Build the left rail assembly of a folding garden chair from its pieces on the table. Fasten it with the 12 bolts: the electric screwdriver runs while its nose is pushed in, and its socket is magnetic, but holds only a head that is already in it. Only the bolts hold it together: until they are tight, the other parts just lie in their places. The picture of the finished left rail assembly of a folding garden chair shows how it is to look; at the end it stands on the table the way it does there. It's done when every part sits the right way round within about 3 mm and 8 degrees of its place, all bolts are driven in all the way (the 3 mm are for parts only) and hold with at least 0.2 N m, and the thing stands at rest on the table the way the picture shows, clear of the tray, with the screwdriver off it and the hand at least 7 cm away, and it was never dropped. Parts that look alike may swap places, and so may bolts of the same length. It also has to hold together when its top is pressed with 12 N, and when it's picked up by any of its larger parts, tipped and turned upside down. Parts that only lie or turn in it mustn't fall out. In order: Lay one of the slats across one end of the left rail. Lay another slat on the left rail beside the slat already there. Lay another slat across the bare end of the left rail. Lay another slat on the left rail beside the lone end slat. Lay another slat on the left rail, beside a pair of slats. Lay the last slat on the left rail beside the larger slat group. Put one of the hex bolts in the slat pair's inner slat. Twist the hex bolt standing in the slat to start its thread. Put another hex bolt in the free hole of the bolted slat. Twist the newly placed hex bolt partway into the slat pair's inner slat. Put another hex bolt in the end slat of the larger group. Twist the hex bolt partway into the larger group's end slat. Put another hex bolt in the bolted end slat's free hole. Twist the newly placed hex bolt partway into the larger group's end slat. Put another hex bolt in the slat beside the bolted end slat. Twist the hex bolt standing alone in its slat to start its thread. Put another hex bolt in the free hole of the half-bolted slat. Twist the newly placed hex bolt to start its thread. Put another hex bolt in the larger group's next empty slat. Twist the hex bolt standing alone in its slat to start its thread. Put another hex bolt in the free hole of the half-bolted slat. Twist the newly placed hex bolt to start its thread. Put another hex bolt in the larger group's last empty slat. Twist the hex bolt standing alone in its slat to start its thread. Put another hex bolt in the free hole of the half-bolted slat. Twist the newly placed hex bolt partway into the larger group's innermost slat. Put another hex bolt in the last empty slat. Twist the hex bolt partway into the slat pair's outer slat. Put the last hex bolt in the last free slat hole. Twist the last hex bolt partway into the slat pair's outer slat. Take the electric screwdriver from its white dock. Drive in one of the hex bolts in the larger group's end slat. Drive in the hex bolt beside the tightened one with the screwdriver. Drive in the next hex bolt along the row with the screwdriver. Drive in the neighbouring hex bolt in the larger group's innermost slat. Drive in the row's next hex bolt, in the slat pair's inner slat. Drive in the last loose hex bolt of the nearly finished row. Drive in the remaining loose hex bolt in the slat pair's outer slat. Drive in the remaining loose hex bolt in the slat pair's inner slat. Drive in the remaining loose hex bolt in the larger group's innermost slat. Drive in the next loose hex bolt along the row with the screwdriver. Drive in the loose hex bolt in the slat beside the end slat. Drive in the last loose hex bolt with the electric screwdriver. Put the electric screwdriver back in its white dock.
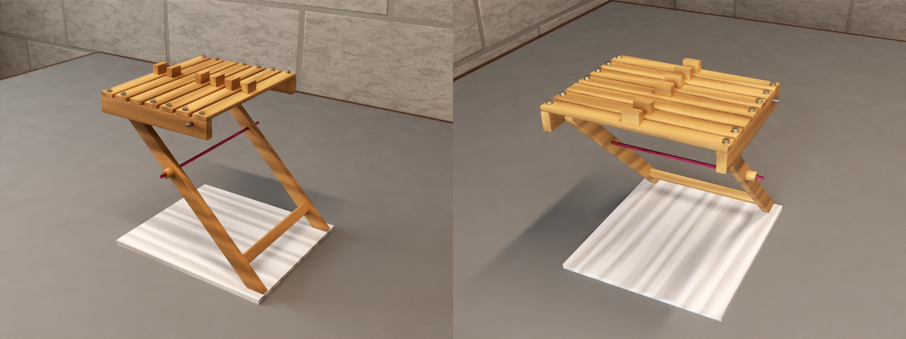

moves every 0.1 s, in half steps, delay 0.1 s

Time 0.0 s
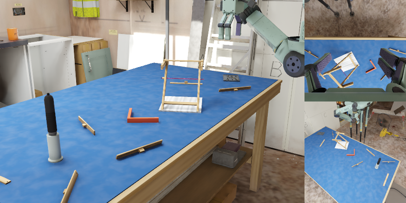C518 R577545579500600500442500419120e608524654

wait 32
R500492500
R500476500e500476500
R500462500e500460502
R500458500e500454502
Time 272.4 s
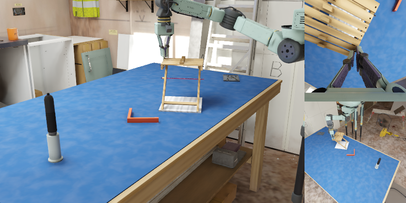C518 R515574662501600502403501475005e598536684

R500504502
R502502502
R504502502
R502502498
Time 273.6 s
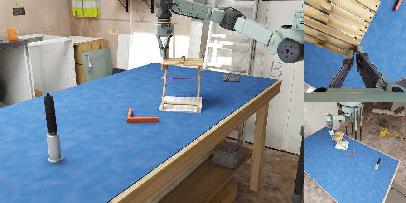C518 R515576662501600502403501475005e599537685

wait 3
Re504490500
hold
hold
R500502500
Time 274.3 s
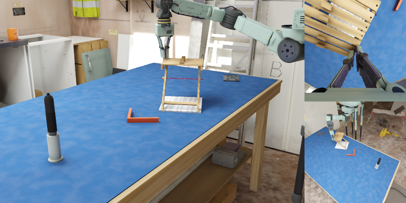C518 R515576662501600502403501475005e599536685

hold
hold
hold
R500502500
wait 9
R500504500
R502504502
R502504500
hold
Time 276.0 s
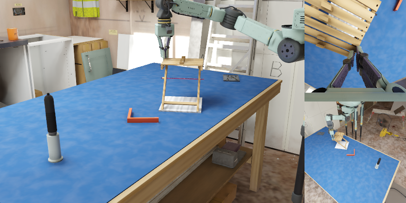C518 R515576662500600502403501475005e599536685

R502504498
R502504496
R500504496
R498502498
R496504500
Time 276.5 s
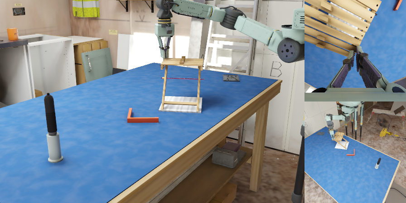C518 R515576662501600503403501475005e599536685

R498504502
R500504502
R502504502
R502504500
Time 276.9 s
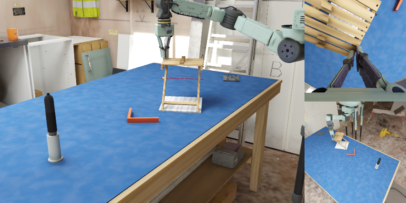C518 R515576662501600502403501475005e599536685

R504504498
R502504498
R500502498500502498500
R500504500500526498500
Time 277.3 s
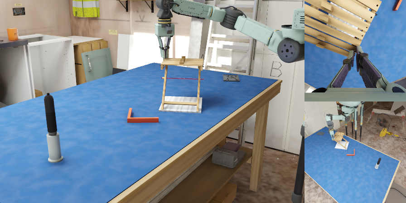C518 R515576662500600503403501475005e600536685

R502504500500556500500
R504504500500574500500
R504502500500578500500
R504504498500578500500
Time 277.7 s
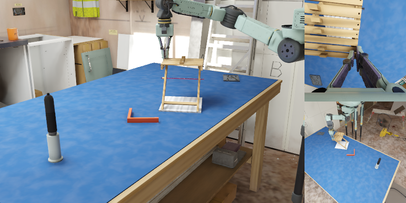C518 R516576662502600502402501521005e600534684

R504504498500580500500
R504504498500578500500
R504504498500578500500
R502504496500578500500
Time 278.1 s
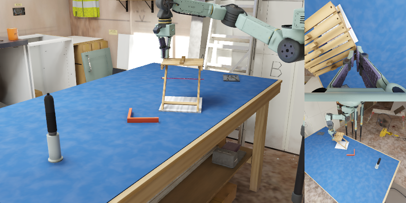C518 R517576662503600501429501571005e601532684

R502504496498578500500
R502504496498580500500
R502504496500578500500
R500506496500578498500
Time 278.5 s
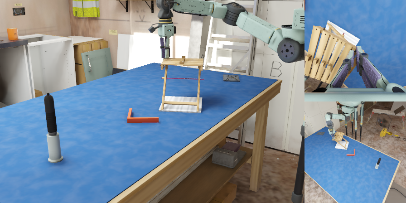C518 R517576661502600499478501598005e602530684

R500506496500578498500
R500504496500580500500
R500504496500578500500
R500504498500552500500
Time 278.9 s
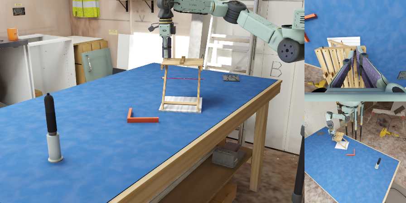C518 R517576660502600498528501596005e603528684

R500504500500522498500
R500504500
hold
hold
